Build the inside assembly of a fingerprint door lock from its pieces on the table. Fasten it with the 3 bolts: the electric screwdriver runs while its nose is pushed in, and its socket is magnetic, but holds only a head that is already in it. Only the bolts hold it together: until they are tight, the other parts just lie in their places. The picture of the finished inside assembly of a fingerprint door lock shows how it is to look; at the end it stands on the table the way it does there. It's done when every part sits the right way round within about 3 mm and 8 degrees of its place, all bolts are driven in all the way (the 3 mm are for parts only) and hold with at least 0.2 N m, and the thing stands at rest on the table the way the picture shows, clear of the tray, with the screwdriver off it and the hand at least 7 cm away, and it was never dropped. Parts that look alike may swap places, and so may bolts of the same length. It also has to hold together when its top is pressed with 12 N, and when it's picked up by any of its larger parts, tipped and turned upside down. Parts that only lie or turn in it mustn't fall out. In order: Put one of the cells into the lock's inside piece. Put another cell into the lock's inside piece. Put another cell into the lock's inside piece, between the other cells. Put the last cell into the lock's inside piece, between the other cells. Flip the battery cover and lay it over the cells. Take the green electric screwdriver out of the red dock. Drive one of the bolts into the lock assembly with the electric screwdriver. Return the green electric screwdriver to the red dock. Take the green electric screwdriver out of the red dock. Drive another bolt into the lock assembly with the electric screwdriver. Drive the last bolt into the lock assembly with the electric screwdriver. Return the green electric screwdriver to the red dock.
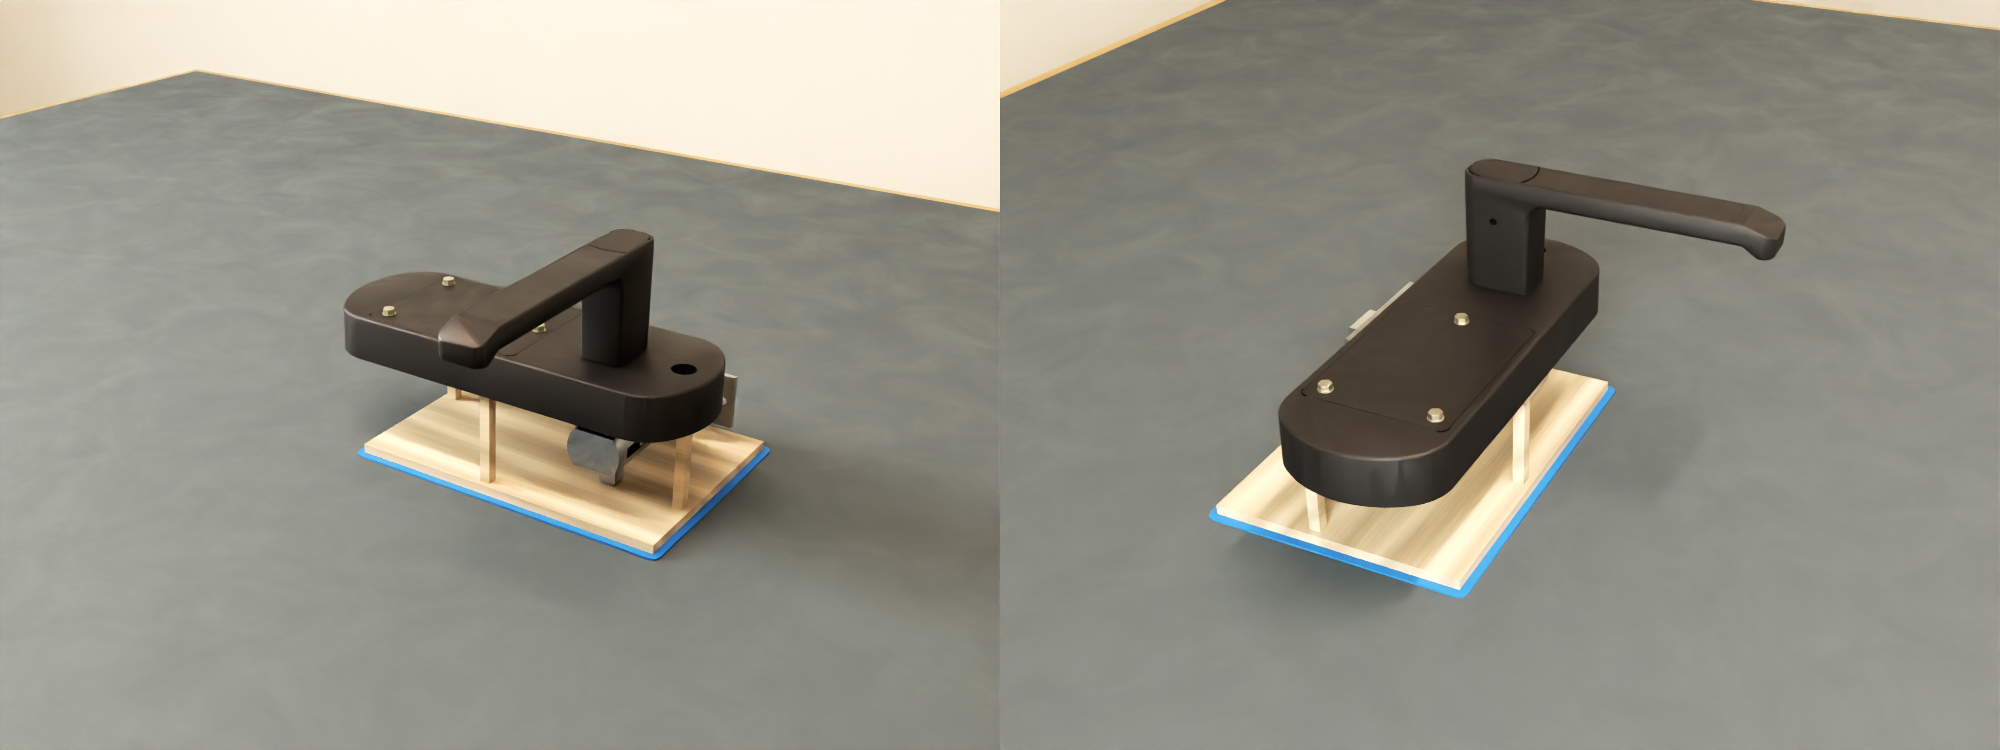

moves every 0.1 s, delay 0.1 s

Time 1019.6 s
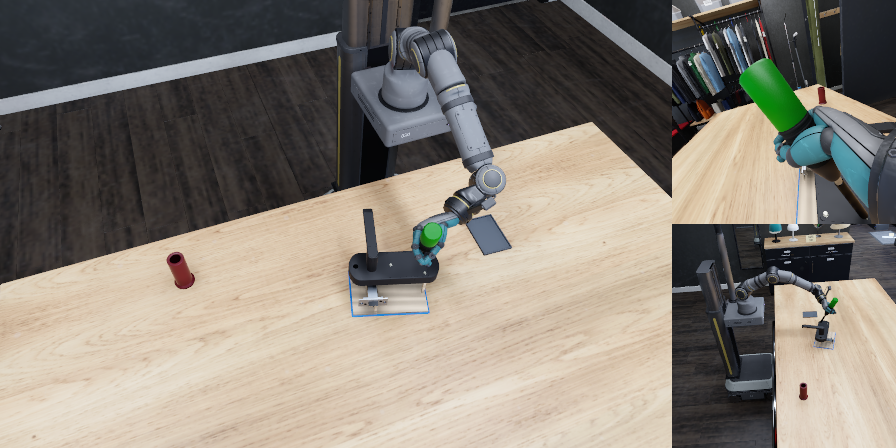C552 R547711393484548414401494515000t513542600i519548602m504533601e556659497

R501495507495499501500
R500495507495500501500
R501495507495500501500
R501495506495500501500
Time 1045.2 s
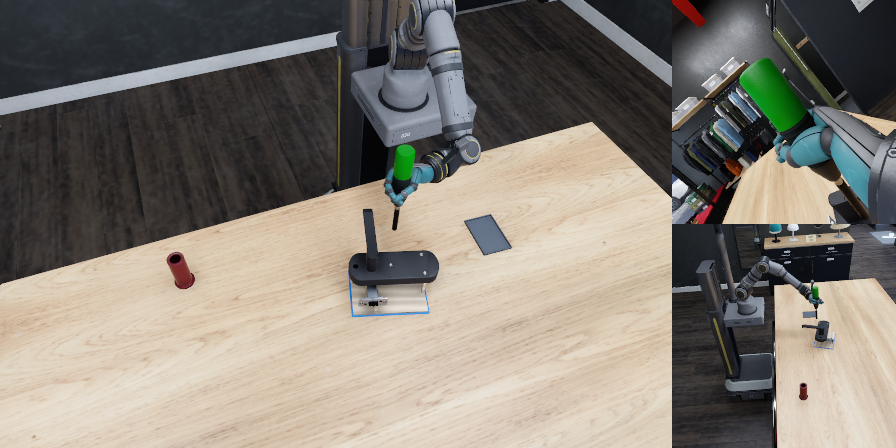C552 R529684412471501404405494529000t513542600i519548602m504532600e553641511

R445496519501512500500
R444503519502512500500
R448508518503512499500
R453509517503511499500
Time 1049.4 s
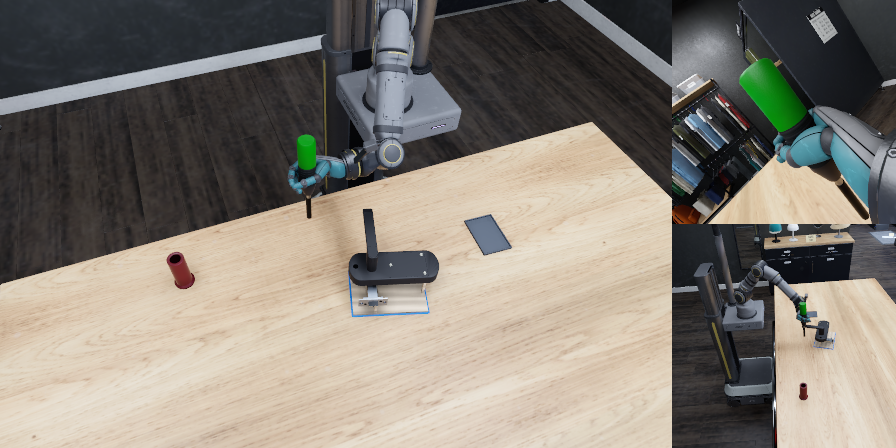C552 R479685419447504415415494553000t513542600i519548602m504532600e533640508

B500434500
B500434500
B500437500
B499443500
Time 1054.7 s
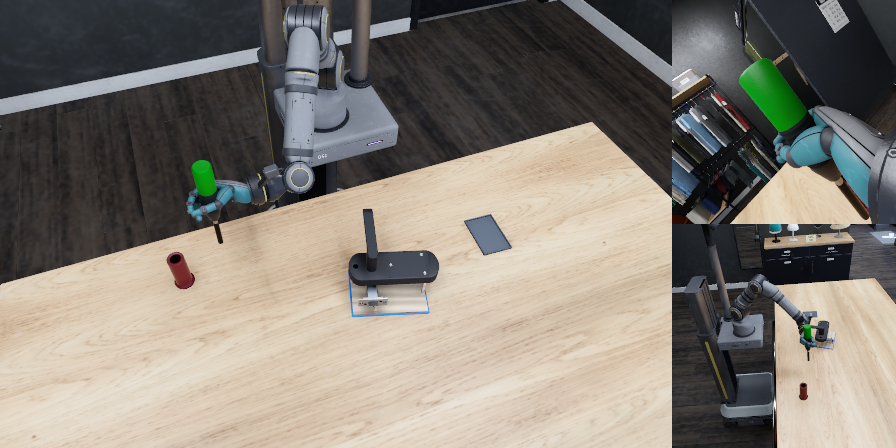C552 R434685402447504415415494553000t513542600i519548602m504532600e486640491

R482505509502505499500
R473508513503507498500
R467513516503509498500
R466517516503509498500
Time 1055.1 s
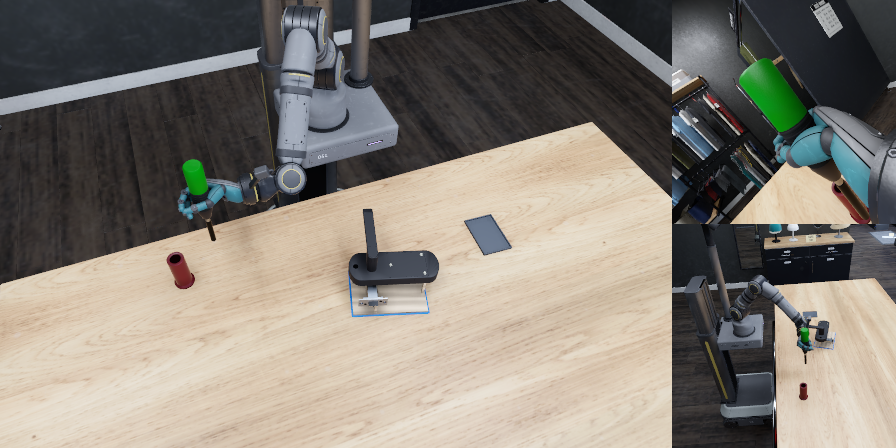C552 R428688405442506419419494558000t513542600i519548602m504532600e485640491

R472520513502507499500
R480521509502505499500
R489518505
R496513502
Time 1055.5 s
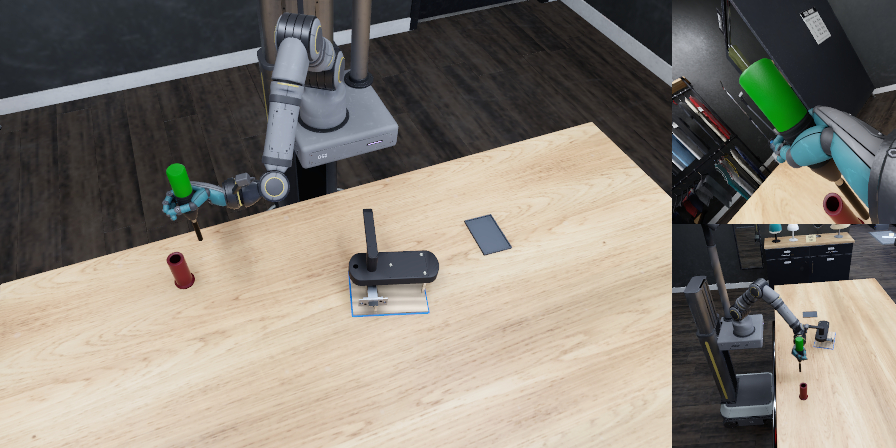C552 R418695410436508424423494564000t513542600i519548602m504532600e482643488

R499507500
R500503500
hold
hold
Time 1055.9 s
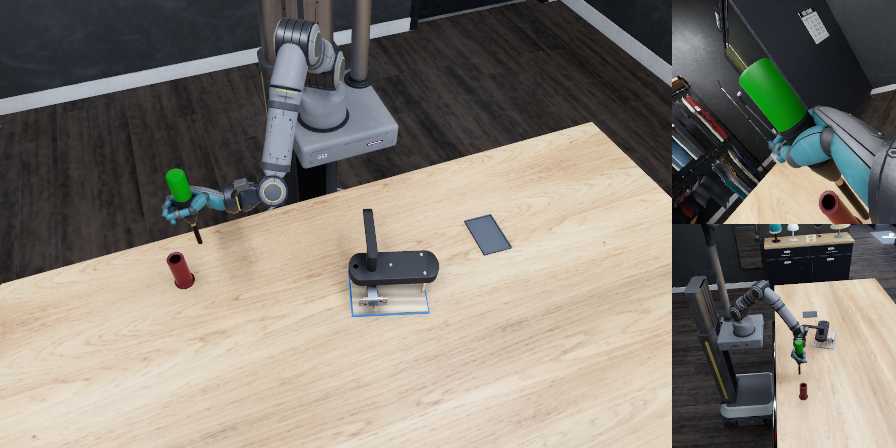C552 R417698410435508424424494564000t513542600i519548602m504532600e481645486

hold
hold
hold
hold
hold
hold
hold
hold
hold
hold
hold
hold
hold
hold
hold
hold
Rt493510495
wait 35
Rt493511494
hold
hold
hold
hold
hold
hold
hold
hold
hold
hold
hold
hold
hold
hold
hold
hold
hold
hold
hold
hold
hold
R497499498
R493499495
R486499491
R481499488
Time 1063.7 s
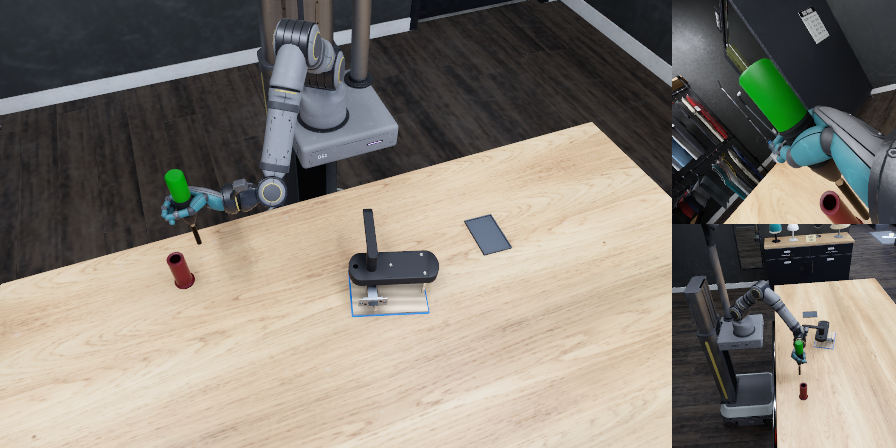C552 R416698409435508424424494564000t513542600i519548602m504532600e481646486

R477499487500500500500
R476499486
R478501487
R483503490
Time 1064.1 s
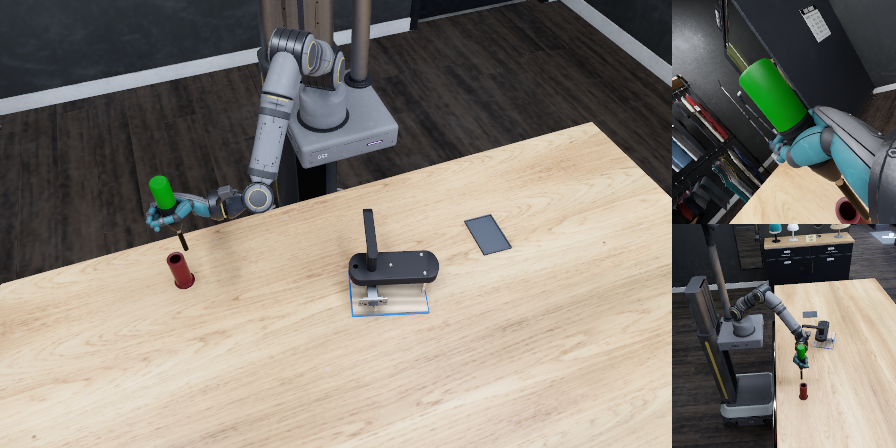C552 R409698405435508424424494565000t513542600i519548602m504532600e478650483

R489508494
R494511497
R498516499
R500521500
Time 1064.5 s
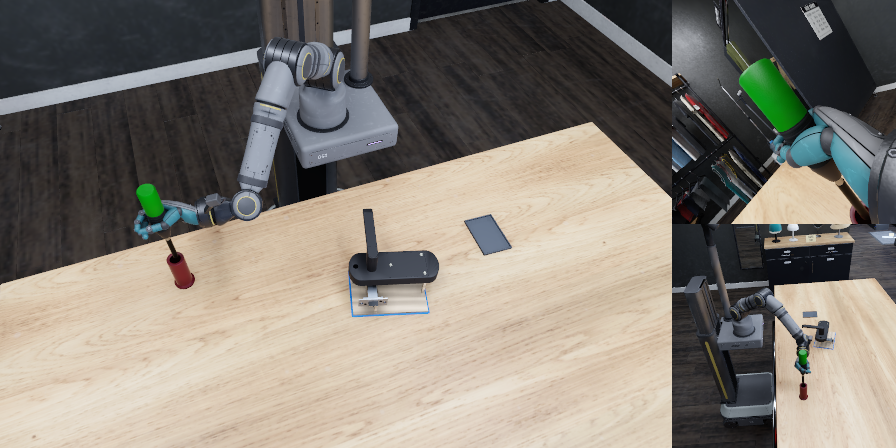C552 R404700402435508424424494565000t513542600i519548602m504532600e476654480

R501526500
R501529500
R500529500
R500527500
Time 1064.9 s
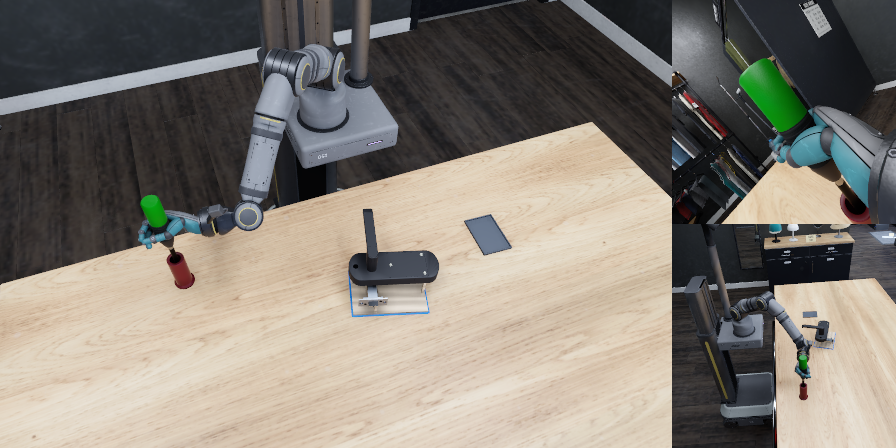C552 R404709402435508424424494564000t513542600i519548602m504532600e475659477

R500522500
R501517500
R501511501
R501507501
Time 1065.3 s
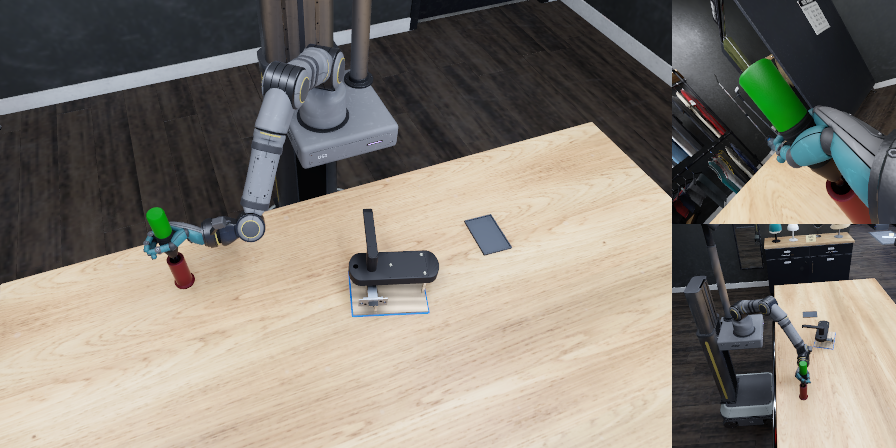C552 R404718402435508424424494564000t513542600i519548602m504532600e474664475

hold
R500500500
hold
hold
hold
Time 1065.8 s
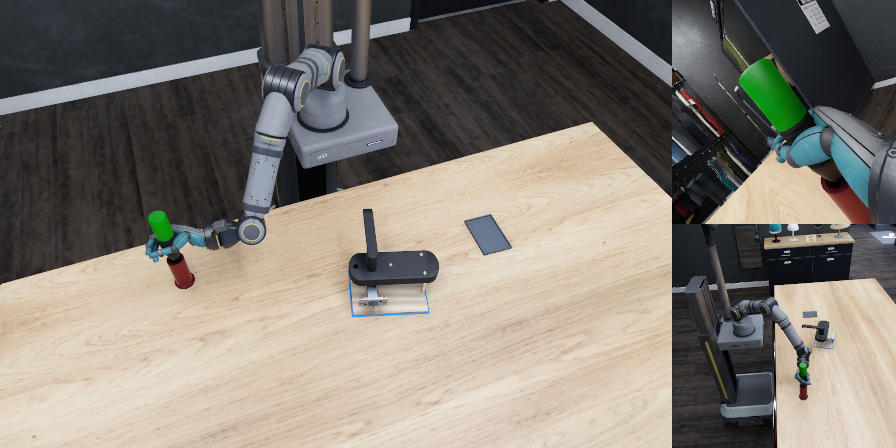C552 R404720402435508424424494564000t513542600i519548602m504532600e474665474

hold
Rt493510495
hold
hold
hold
hold
hold
hold
hold
hold
hold
hold
hold
hold
hold
hold
hold
hold
hold
hold
hold
hold
hold
hold
hold
hold
hold
hold
hold
hold
hold
hold
hold
Rt493511494
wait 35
R500499500500500501500
R500500500
R500501500
R500502500
R499502500
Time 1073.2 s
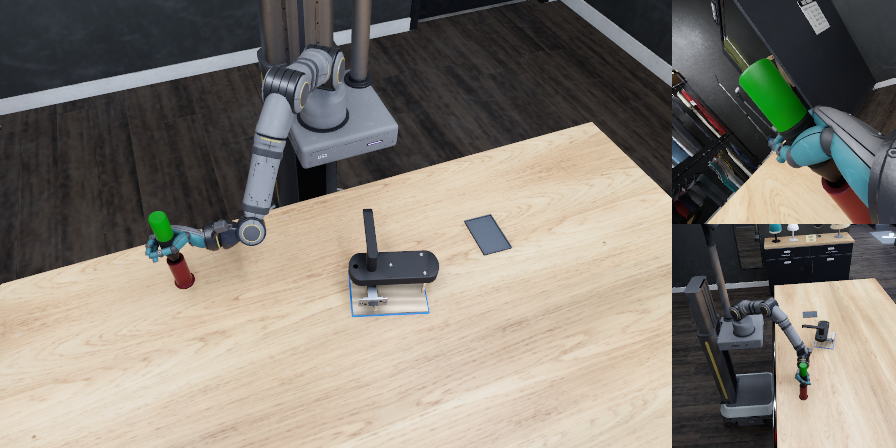C552 R404720402435507424424493564000t512542600i519547602m504532600e474666474

R499502500
R499502500
R499502500
R500503500
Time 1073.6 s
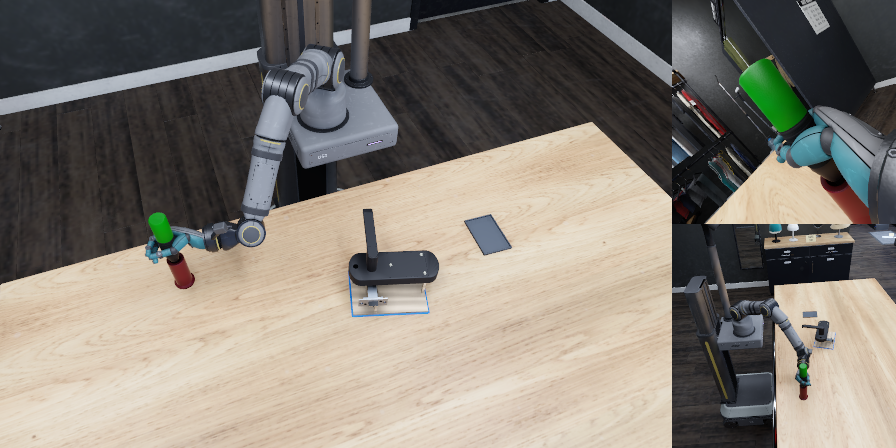C552 R404721402435507424424493564000t512542600i519547602m504532600e474667473

R501504501
R501504500
R501503500
R500502500
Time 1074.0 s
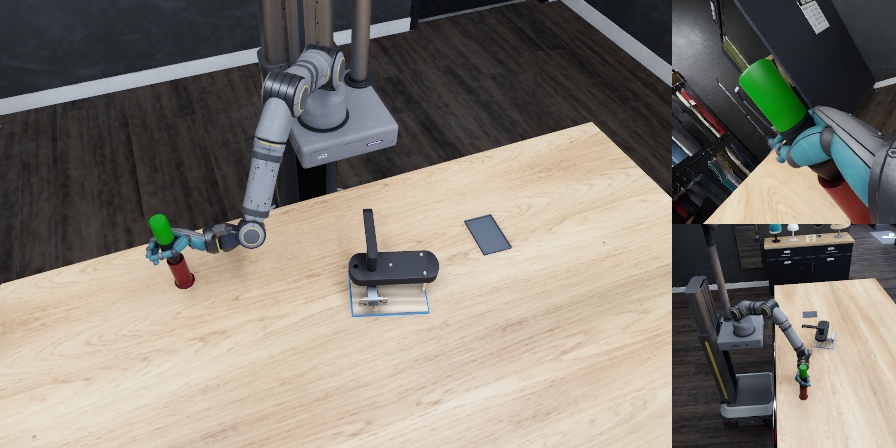C552 R404723402435507424424493564000t512542600i519547602m504532600e474668473

hold
hold
R500499500
hold
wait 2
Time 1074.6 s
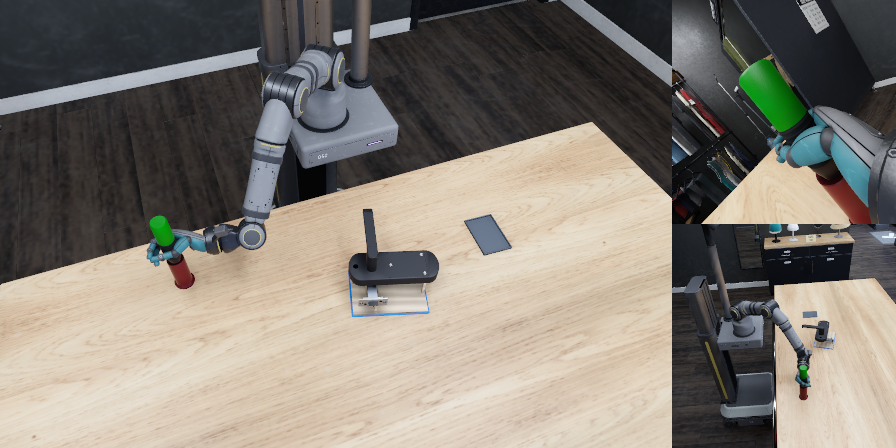C552 R404723402435507424424493565000t512542600i519547602m504532600e474669473

hold
hold
hold
hold
hold
hold
hold
hold
hold
hold
hold
hold
hold
hold
hold
hold
Rt494510495
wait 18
R500500500500500501500t496506497i500496498m501505503
Rt499501500i500499500m500501501
Rt500499500i500501500m500501500
R500499500t500499500i500502500m500502500
Rt499498500i500502500m500503501
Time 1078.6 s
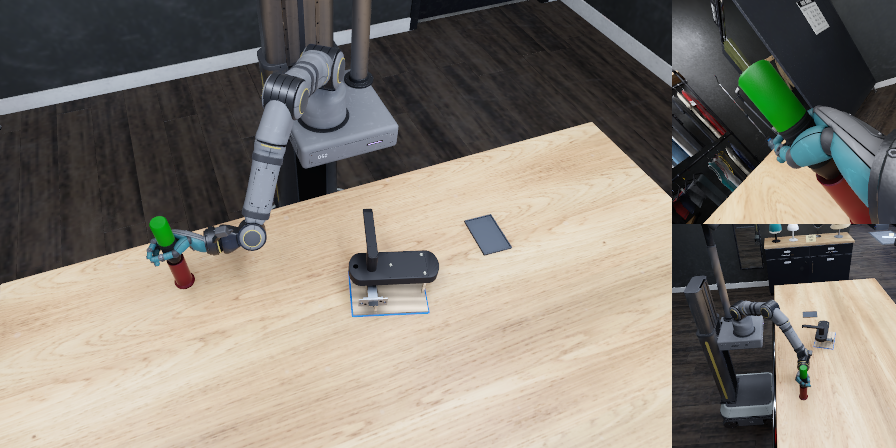C552 R404724402435506424424493565000t513541601i519549602m504532600e474669473

R500499500t499497500i500502500m500504501
Rt498488502i500509501m500512502
Rt498476504i501520502m501532505
Rt498465503i500527502m501535505
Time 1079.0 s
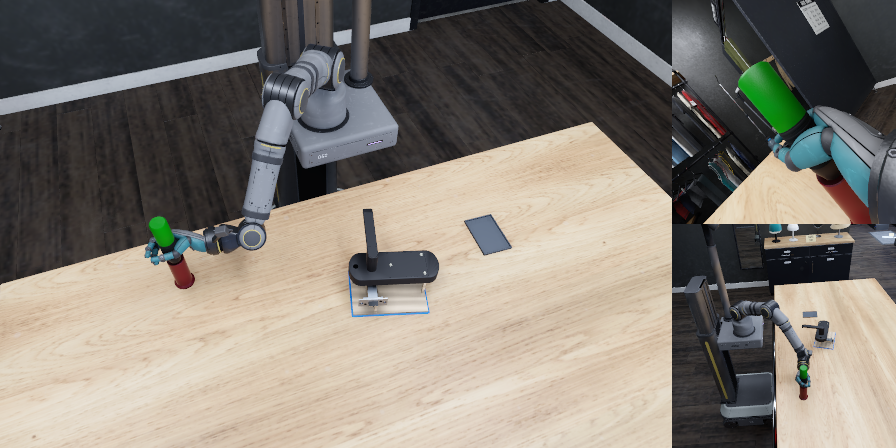C552 R404723402435506424424493565000t514536601i519555603m504539600e474669473

Rt499472502i500522501m501527503
Rt500480500i500517500m501520501
Rt501490500i500508500
Ri500502500
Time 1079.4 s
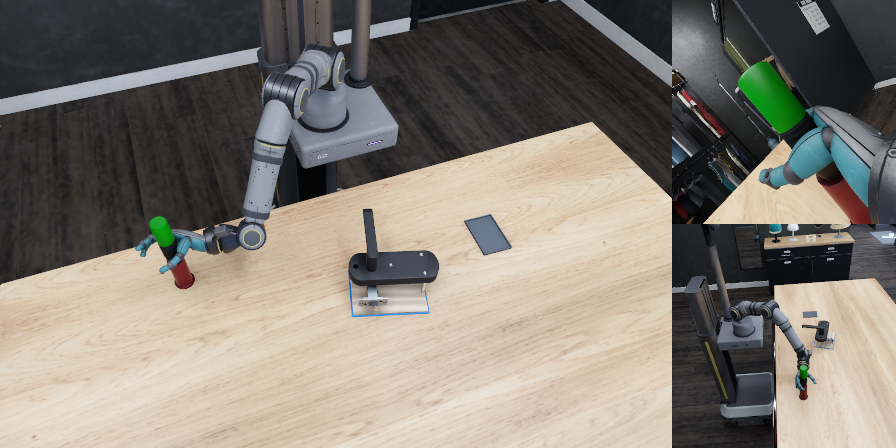C552 R404723402435506424424493565063t512503604i520584605m505575605e474669473

Ri500497500m500502500
R501500501i500496500
R504500505i500496500
R509500511i500497500
R516499519
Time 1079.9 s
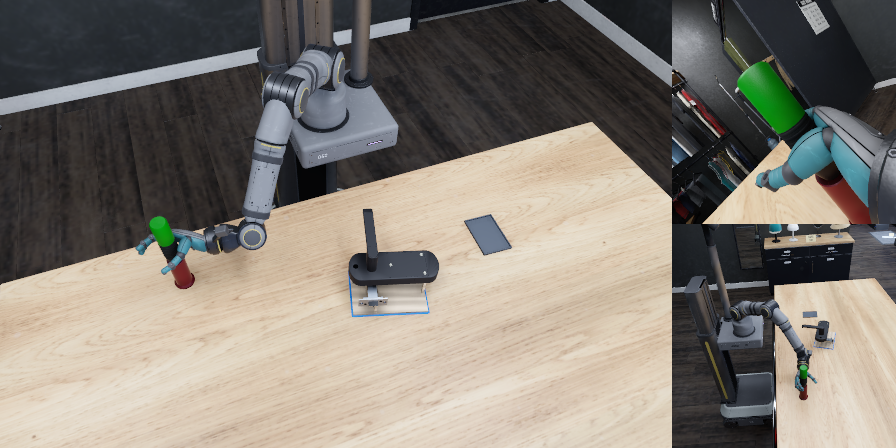C552 R404723402435507424424492565067t513500604i520581605m506579605e474669473

R522499526
R527497531
R529495533
R527492532
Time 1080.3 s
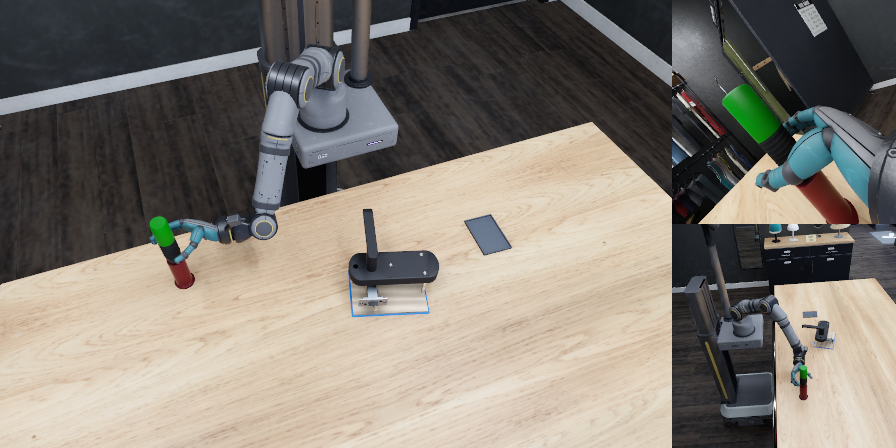C552 R411723410435507424424493564066t513500604i520579605m506579605e477662475

R524490527
R517491520
R511493513e501489508
hold
